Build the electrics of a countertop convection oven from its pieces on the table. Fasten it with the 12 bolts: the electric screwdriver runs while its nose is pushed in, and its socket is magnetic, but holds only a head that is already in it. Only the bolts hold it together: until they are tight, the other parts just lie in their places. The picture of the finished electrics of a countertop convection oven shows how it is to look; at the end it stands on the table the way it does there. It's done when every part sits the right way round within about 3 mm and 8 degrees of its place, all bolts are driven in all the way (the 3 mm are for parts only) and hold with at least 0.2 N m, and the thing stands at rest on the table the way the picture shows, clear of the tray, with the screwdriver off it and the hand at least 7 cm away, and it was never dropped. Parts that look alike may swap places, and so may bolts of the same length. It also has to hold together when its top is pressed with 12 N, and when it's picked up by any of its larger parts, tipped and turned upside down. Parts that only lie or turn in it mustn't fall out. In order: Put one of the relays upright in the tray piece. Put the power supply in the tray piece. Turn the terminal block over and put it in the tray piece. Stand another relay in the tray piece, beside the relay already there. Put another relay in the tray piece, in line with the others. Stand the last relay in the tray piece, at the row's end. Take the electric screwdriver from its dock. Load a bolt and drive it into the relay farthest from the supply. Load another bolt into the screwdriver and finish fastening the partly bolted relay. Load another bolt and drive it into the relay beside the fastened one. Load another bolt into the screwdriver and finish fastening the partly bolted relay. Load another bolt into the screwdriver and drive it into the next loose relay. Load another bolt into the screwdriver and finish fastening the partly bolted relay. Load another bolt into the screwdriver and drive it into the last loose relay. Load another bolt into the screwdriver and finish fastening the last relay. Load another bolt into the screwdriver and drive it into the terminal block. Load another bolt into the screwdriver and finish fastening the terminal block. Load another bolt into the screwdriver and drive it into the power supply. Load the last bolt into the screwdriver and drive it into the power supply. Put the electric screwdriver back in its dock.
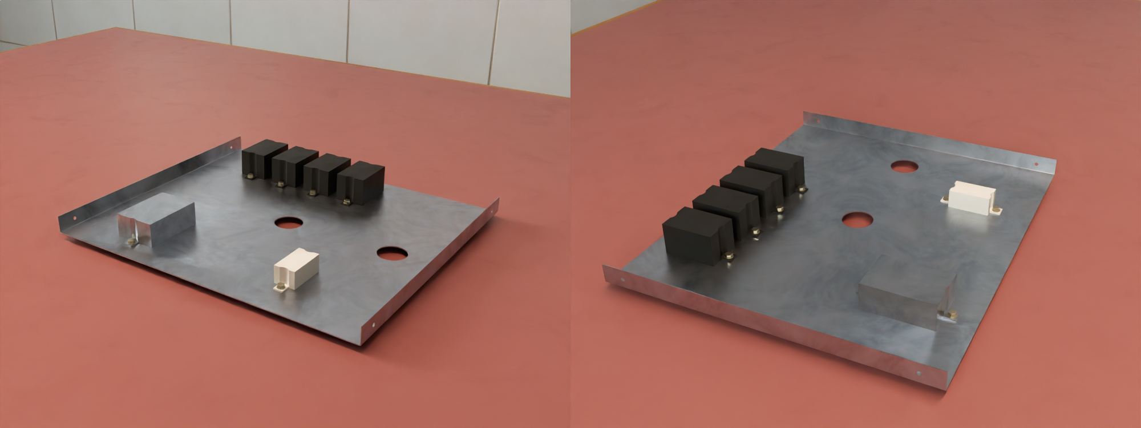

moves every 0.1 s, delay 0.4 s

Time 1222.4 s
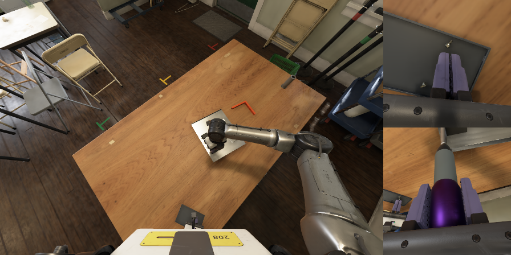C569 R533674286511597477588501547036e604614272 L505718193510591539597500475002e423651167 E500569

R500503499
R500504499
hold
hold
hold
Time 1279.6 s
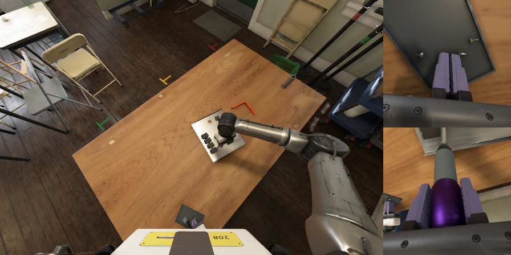C569 R545673293511597477588501547036e612611269 L505719188485595528588500548002e434652167 E500569

hold
hold
hold
hold
hold
hold
hold
hold
hold
hold
hold
hold
R500499501
hold
R501498501
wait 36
R501502500
R501503500
R500504500
R500505500
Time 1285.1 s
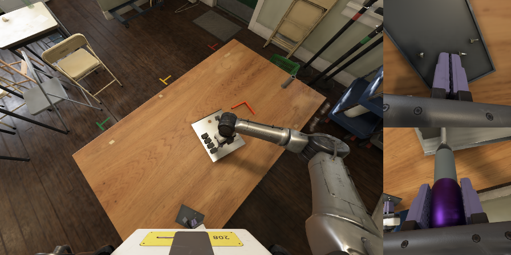C569 R545673293511597477588501547036e612611269 L505719188485595527588500548002e434652167 E500569

hold
hold
R501504500
hold
hold
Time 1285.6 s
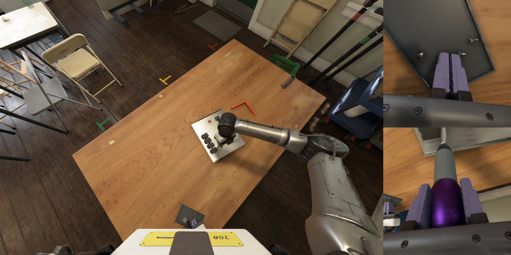C569 R545674293511597477588501547036e611611269 L505719189485595528588500548002e434652167 E500569

R500504500
hold
hold
R501504499
hold
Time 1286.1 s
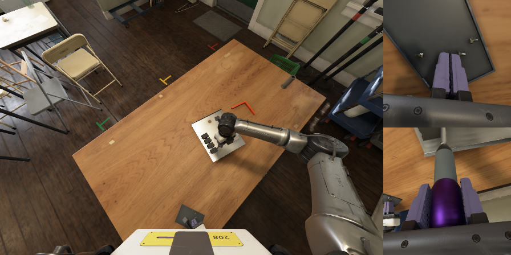C569 R545674293511597477588501547036e611611269 L505719188485595528588500548002e434652167 E500569

hold
R501504500 L500500500
hold
R500505500
hold
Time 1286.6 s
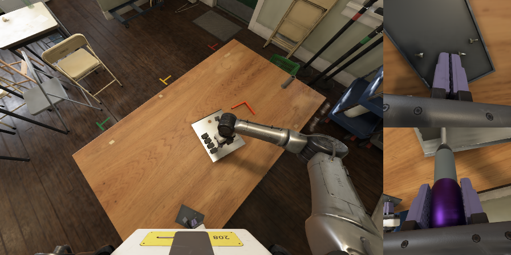C569 R545674293511597477588501547036e611611269 L505719189485595528588500548002e434652167 E500569

hold
R501504499
hold
hold
hold
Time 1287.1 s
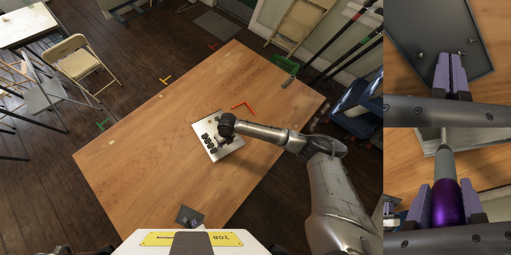C569 R545675293511597477588501547036e611611269 L505719189485595528588500548002e434652167 E500569

R501504500
hold
R501505500
hold
hold
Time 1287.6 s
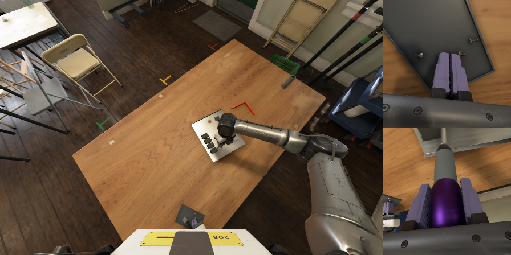C569 R545675293511597477588501547036e611611269 L505719189485595528588500548002e434652167 E500569

hold
hold
hold
hold
hold
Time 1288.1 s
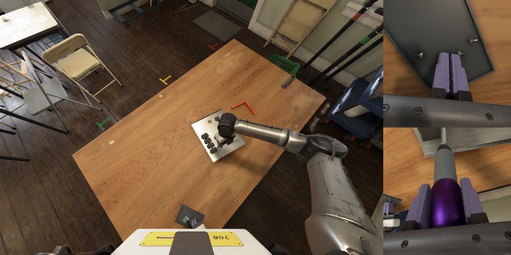C569 R545675293511597477588502547036e611612269 L505719189485595528588500548002e434652167 E500569

R500505500
hold
hold
hold
R501504499
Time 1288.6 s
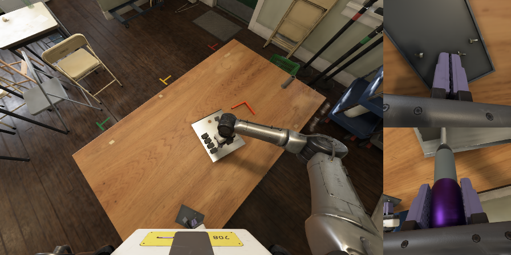C569 R545675293511597477588502547036e611612269 L505719189485595528588500548002e434652167 E500569

hold
hold
R501505500
hold
hold
hold
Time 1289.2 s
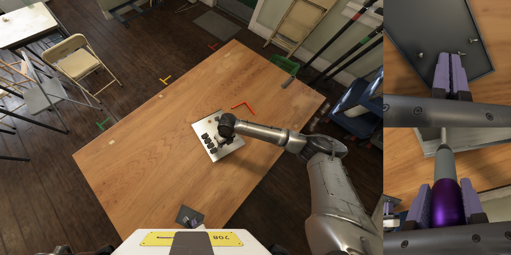C569 R545675293511597477588501547036e611612269 L505719189485595528588500548002e434652167 E500569

hold
hold
hold
hold
hold
Re488556461
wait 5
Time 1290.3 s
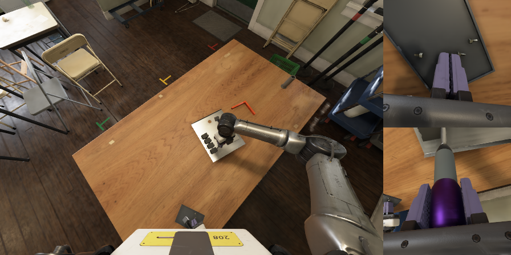C569 R544675293512596476588501548036e608623261 L505719189485595528588500548002e434652167 E500569

hold
R500505499
hold
hold
hold
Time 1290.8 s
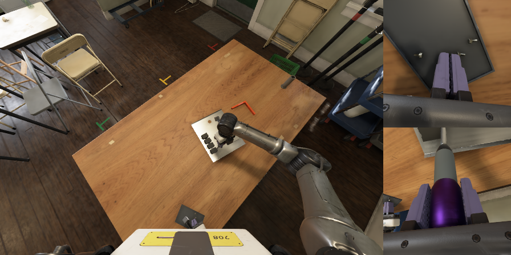C569 R545675293511597477588502548036e608625259 L505719189485595528588500548002e434652167 E500569

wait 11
R501503499
R501502499
R500500500
R500498500
R500496500
R501495500
R501493500
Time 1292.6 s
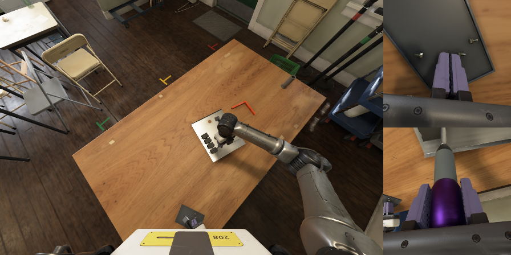C569 R545675293511597477588502548036e609625259 L505719189485595528588500548002e434652167 E500569

R501493500
R499496500
hold
hold
hold
